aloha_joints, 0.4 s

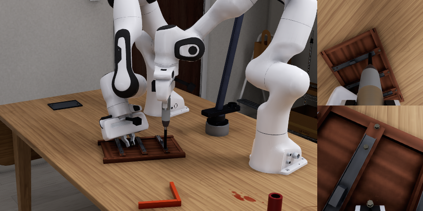R joints 16 29 26 136 87 14 37, 413 -36 28, -5 51 -86, 100 9 0, 2. L joints 2 -22 48 155 23 43 -14, 322 73 208, -1 1 -100, 71 71 0, 32. Camera 1359 1529 774, -54 -78 -31, -83 56 2
[0.037, -0.380, 0.842, 2.706, 0.407, 0.753, -0.252, 0.40, 0.275, 0.506, 0.456, 2.372, 1.525, 0.239, 0.640, 0.02]

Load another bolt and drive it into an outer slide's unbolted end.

[0.041, -0.382, 0.834, 2.705, 0.413, 0.758, -0.259, 0.00, 0.275, 0.514, 0.455, 2.368, 1.532, 0.236, 0.630, 0.00]
